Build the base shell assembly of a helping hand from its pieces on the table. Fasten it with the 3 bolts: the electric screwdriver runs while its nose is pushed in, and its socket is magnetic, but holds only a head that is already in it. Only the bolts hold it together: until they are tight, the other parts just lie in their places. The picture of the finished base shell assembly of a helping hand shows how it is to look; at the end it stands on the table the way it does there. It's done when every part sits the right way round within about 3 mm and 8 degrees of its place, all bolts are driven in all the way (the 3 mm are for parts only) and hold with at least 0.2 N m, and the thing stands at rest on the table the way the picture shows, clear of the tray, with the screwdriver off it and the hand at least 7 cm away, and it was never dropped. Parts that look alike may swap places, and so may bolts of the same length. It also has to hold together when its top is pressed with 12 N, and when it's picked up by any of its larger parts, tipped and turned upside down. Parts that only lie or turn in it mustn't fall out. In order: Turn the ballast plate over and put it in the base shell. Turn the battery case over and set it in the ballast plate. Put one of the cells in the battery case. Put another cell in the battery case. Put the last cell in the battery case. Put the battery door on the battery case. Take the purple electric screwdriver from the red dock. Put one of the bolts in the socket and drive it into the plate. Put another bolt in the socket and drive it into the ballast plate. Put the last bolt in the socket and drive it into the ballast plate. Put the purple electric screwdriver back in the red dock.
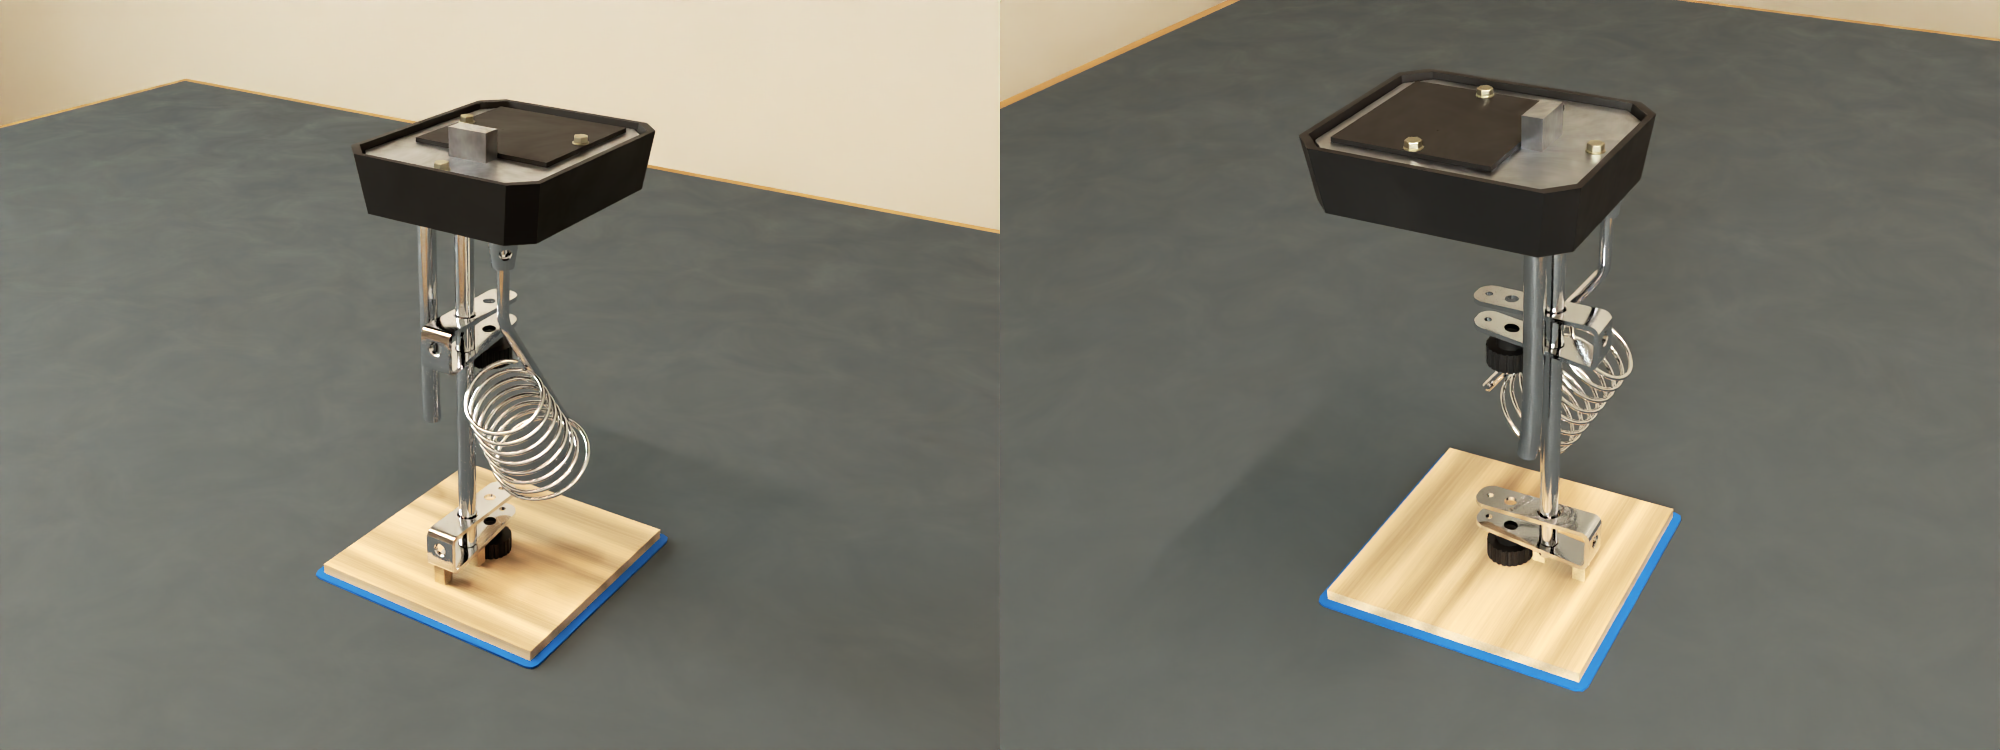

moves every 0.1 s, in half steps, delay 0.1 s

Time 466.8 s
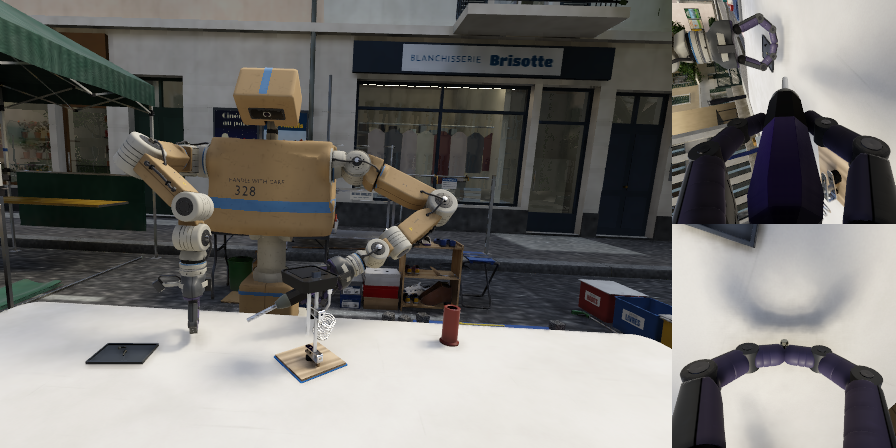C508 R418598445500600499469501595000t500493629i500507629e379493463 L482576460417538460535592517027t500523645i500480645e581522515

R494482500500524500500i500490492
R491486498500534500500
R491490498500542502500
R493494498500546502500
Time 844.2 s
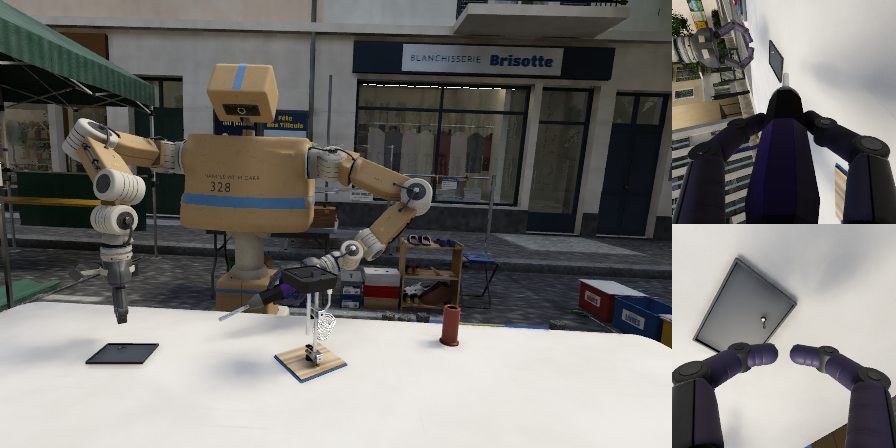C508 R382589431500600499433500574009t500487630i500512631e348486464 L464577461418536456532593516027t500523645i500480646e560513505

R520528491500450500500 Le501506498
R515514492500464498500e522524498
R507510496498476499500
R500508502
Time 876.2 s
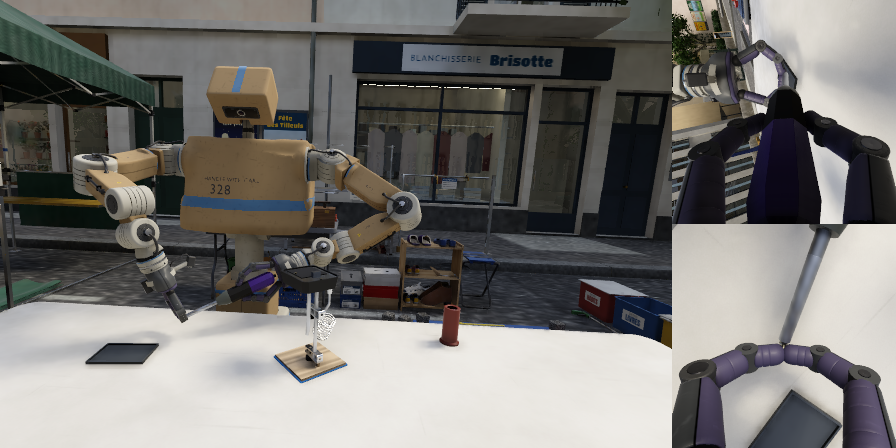C508 R410591445532593520563495422000t500493629i500506630e349505464 L444576461418536456533593516027t500523646i500480645e550523493

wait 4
R499498502
R498498500
R498498500
R500498500
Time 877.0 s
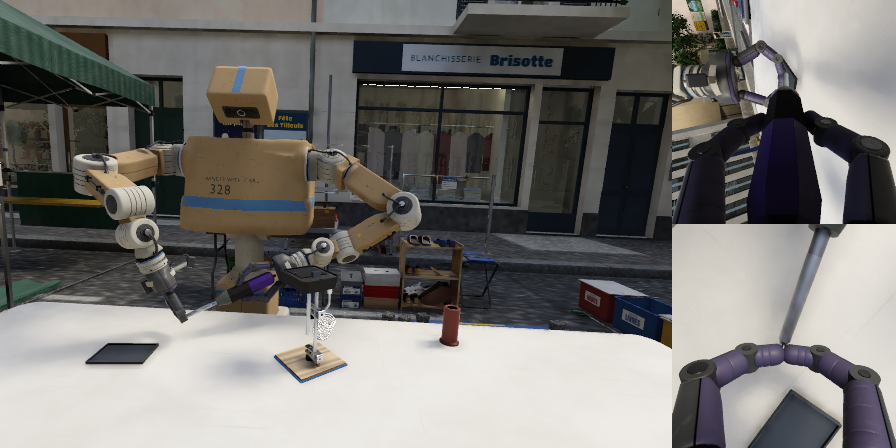C508 R410592445532593520562495422000t500493629i500506630e349505464 L444576461418536456533593516027t500523646i500480645e550523493

hold
hold
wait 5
R499496502500504500500
R501496504502508501500 Li500535482
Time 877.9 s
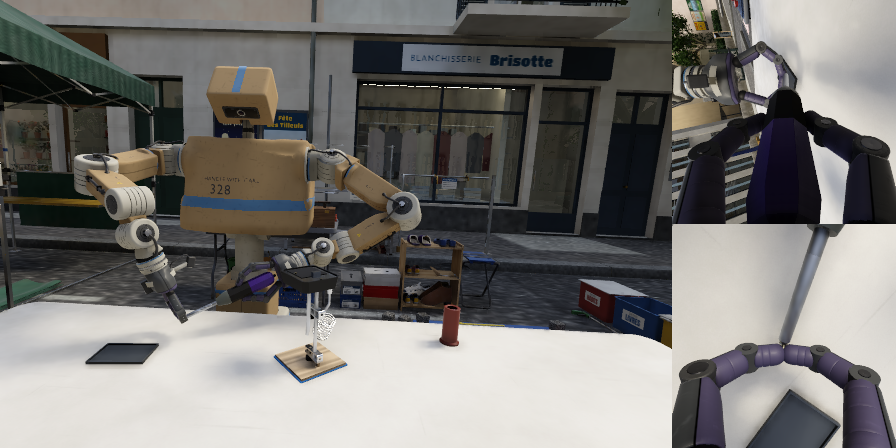C508 R411592445532593520562495422000t500493629i500506630e350505464 L444576461418536456533593516027t500523646i500480645e550523493

R501496506505514503500
R501496506507518502500
R501496506507522504500
R500496506507522504500
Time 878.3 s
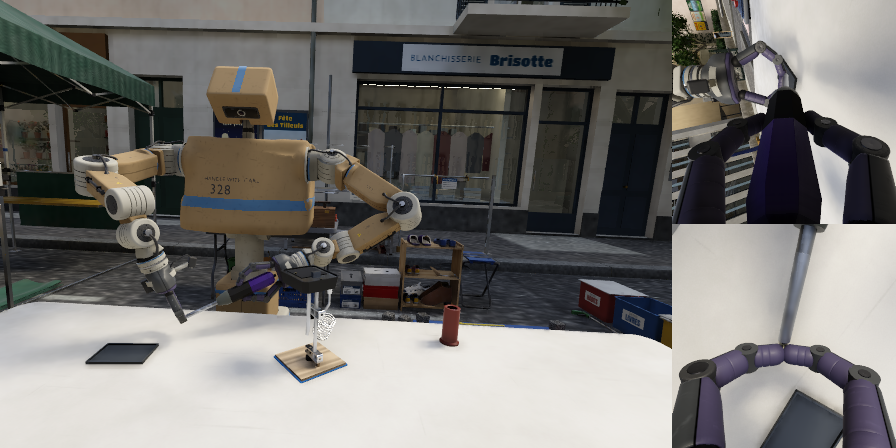C508 R411592445532592520553500415000t500493629i500506630e350506464 L444576461418536456533593516027t500523646i500480645e550523493

R500496506505518503500
R500496506504514501500
R501498506502508501500
R501498504
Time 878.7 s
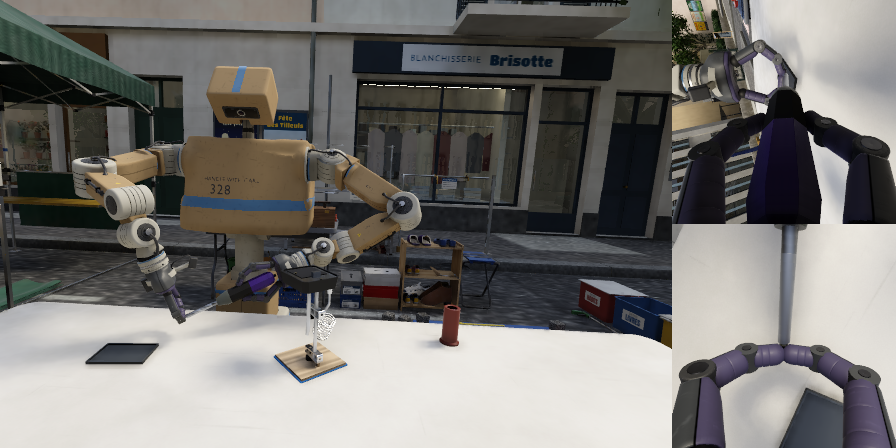C508 R411591446533592520542504409000t500493629i500506630e349507465 L444576461418536456533593516027t500523646i500480645e550523493

hold
hold
Re507524504
hold
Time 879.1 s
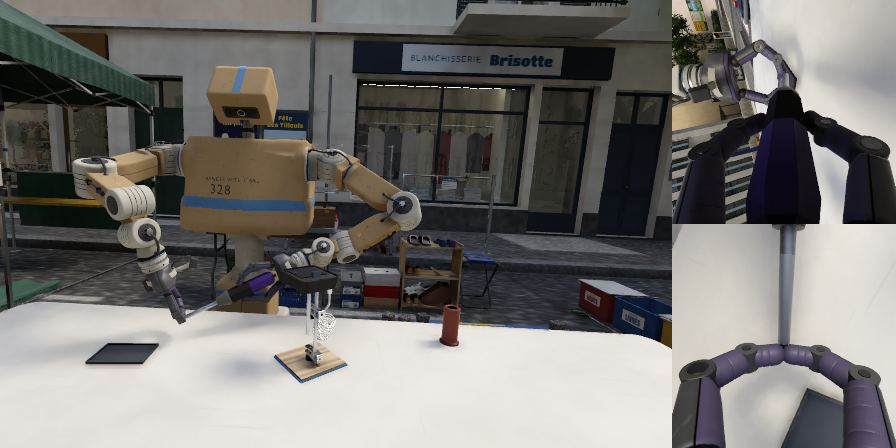C508 R411591446532593519542504409000t500493629i500506630e349507465 L444576461418536456533593516027t500523646i500480645e550523493

hold
R501496504 L496496501512494505500
L497494503531486515500
L497494503547480521500
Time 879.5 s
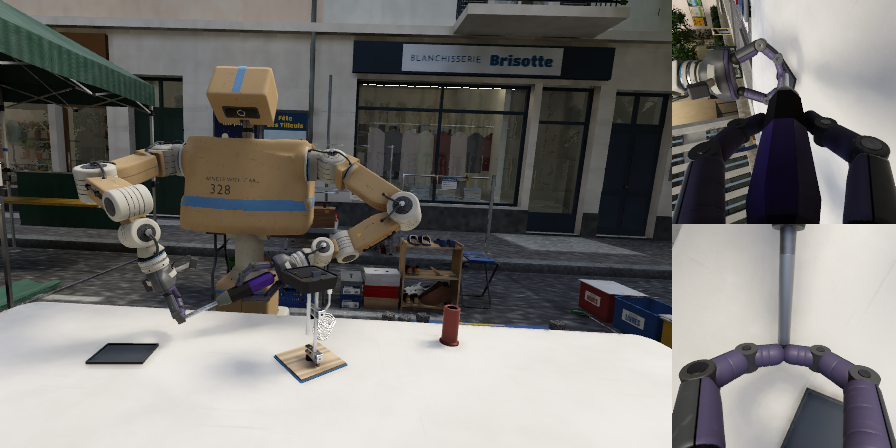C508 R411592446532593519542505409000t500493629i500506630e349510465 L444576461418537456529593523027t500523646i500480645e550523493

L497494503555476523500
L496494501553478523500
R501496504 L495494503546480519500
Rt500508494i500491496 L496494501530486513500
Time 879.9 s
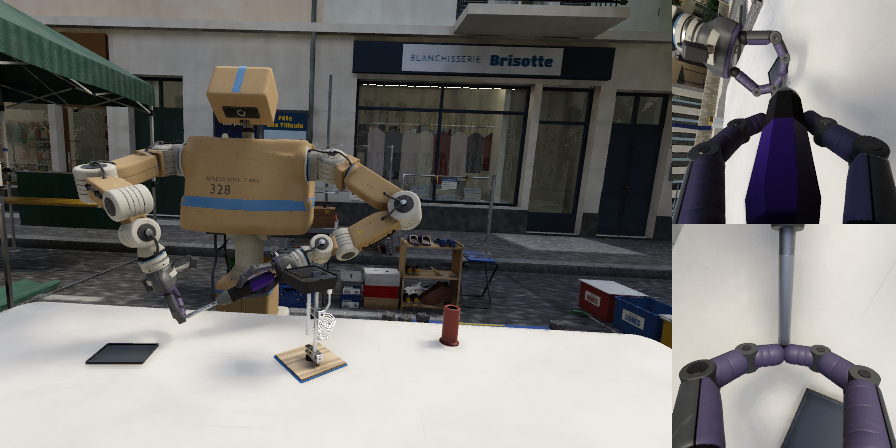C508 R411591446532593519542504409000t500494628i500506631e349510465 L444575461419540457508579560027t500523646i500480646e551523494

R499500504t500505498i500489493
R501496504 L499496502489506497500e496498493
L499498502465514486500
R499498502 L498498500447522478500
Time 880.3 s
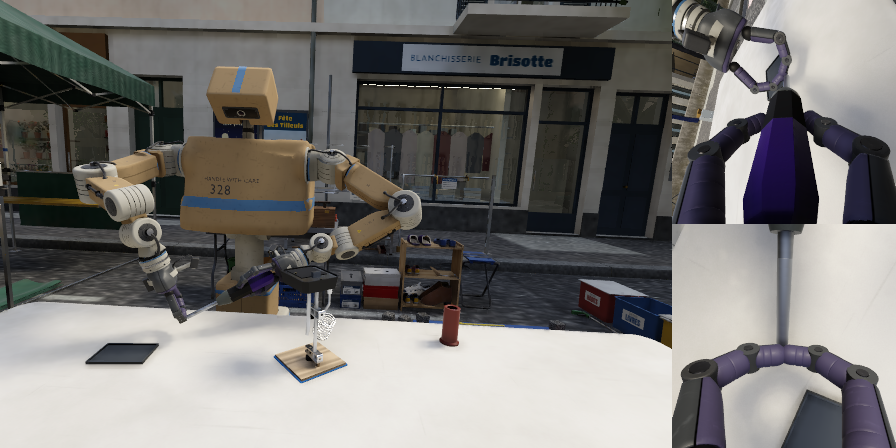C508 R412591446532593519542504409000t500494629i500504630e350511465 L444575461419541457507578562027t500523645i500480646e551522493

R499496504 L498498500435528473500
L498498500429530471500e495502495
R501496504 L498498500430530470500
R501500504 L498496499430530470500
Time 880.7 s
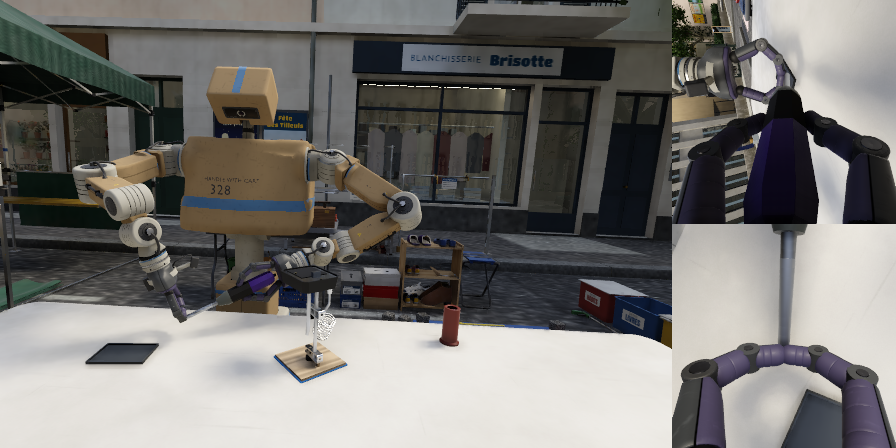C508 R411591446532593519542504409000t500494629i500504630e349510465 L444576461418536456533593516027t500523645i500480646e550523493

L498496499433528472500
L496496501443524478500
L496494501454520483500
L496494501472512489500
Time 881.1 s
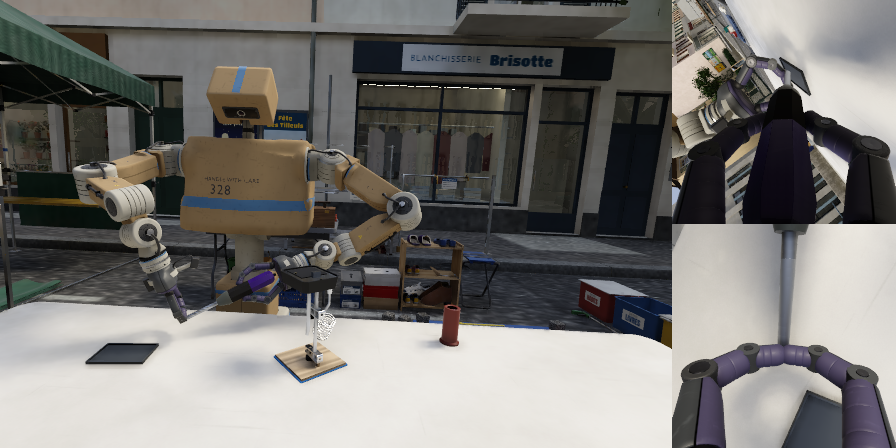C508 R412591446532593519542504409000t500494629i500504630e350511465 L444576460416532456549581467027t500523645i500480646e550523493

R500494502 L496496501488506495500
hold
L496496501498500500500
hold
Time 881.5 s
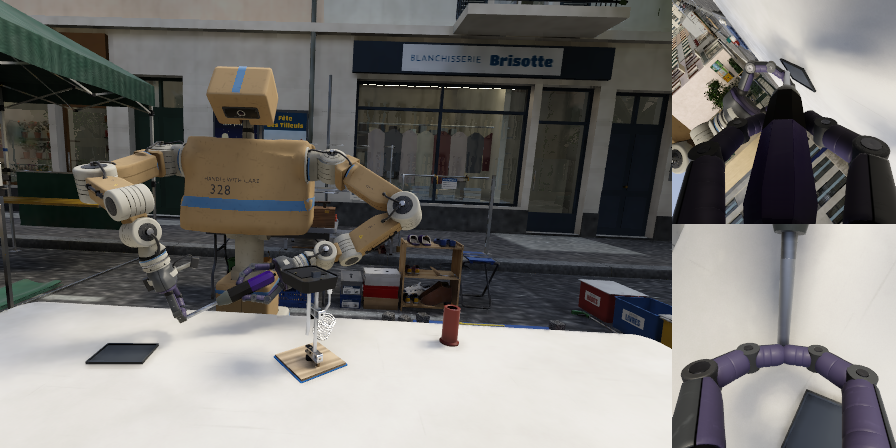C508 R412591446532593519542504409000t500494629i500504630e350510465 L445576460416532457550575458027t500523645i500480646e550523493

hold
hold
R501500504
R499500504t500503498i500493495
Rt500497500i500501498
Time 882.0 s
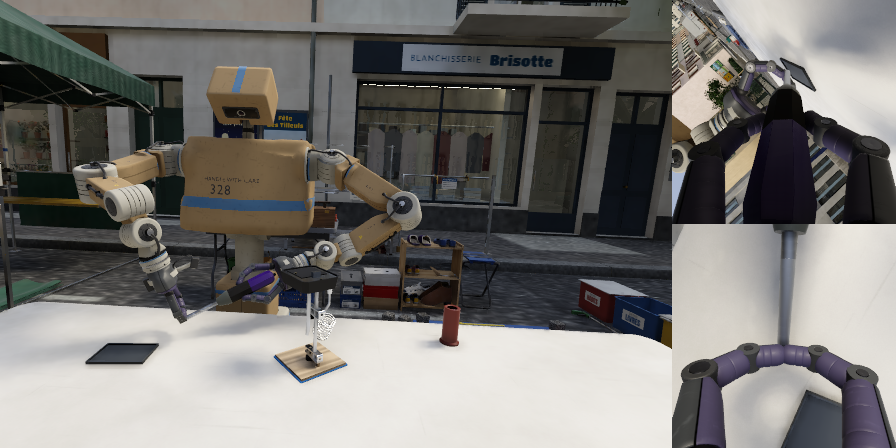C508 R412592446532593519542505409000t500494629i500504630e350511465 L445576460416532457550575457027t500523645i500480646e550523493

Rt500492502i500509501e503490497
Rt500491502i500511501
Rt500492502
Rt500495501
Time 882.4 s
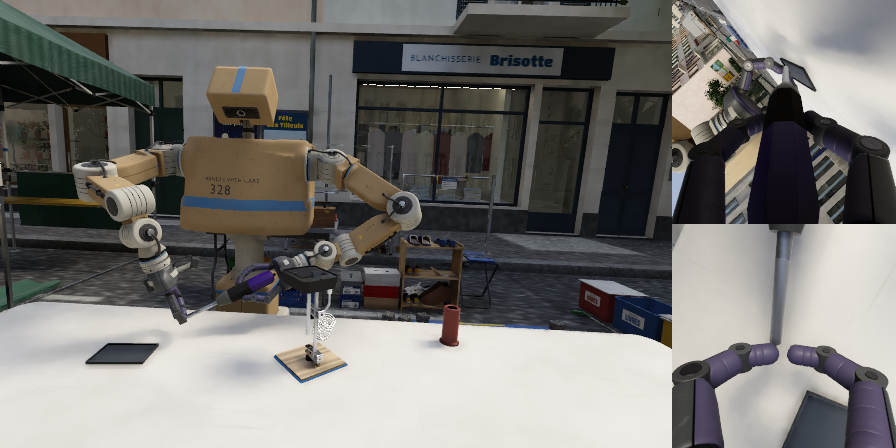C508 R412592446532593519542505409009t500486630i500512630e349510465 L444576460416532457550575457027t500523646i500480645e550523493

Rt500497500
Rt500498500
hold
R496498501t500501500
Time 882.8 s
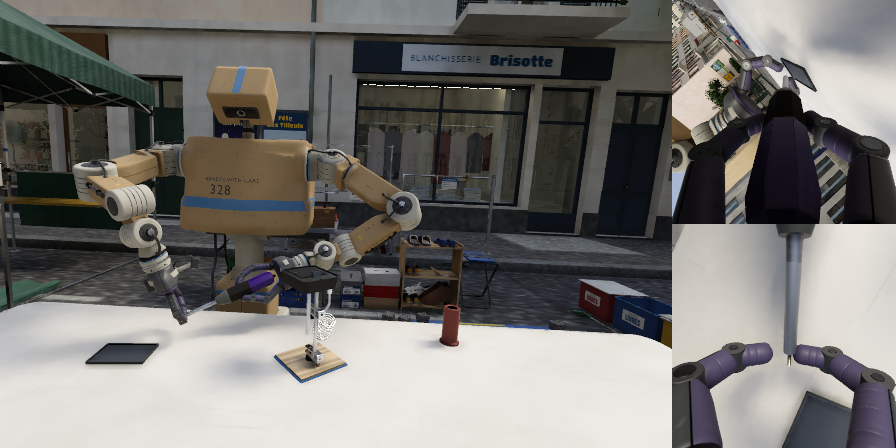C508 R412592446532593519542504409016t500482630i500515631e349509465 L444576460415532457550575457027t500523646i500480645e550523493

Rt500502500
hold
R497498503
hold
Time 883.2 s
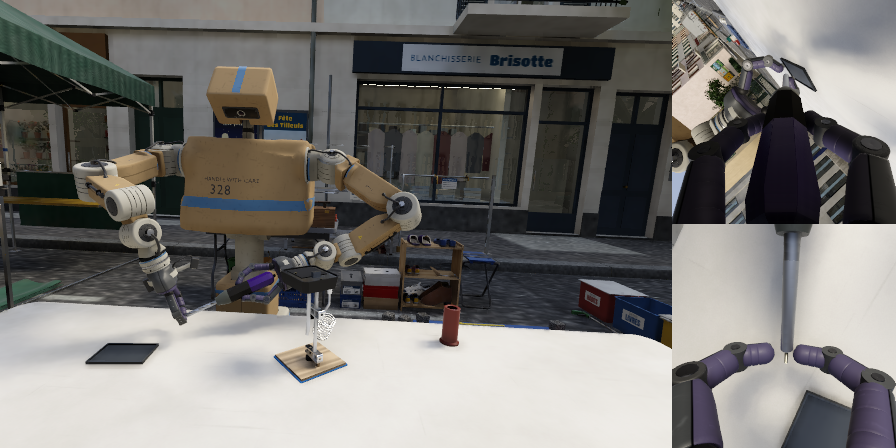C508 R412592446532593519542504409014t500484630i500515631e349509465 L444576460415532457550575457027t500523646i500480646e550523493

hold
hold
hold
hold
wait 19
